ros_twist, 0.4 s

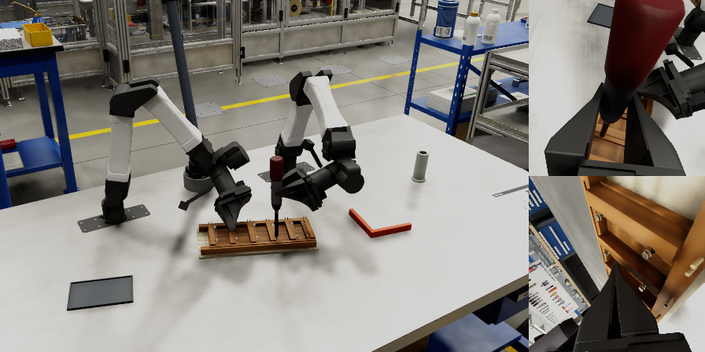R 326 -61 44, 82 6 -57, -57 12 -81, 0. L 402 36 176, -18 -90 -39, -98 20 -2, 29. Camera 1417 -640 873, -75 47 -48, 52 85 2

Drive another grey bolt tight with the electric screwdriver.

right_twist: {linear: {x: 0.000, y: 0.000, z: 0.000}, angular: {x: 0.00, y: 0.00, z: 0.00}}
right_gripper: {position: 0.000}
left_twist: {linear: {x: 0.004, y: 0.004, z: -0.007}, angular: {x: -0.02, y: 0.02, z: 0.00}}
left_gripper: {position: 0.019}
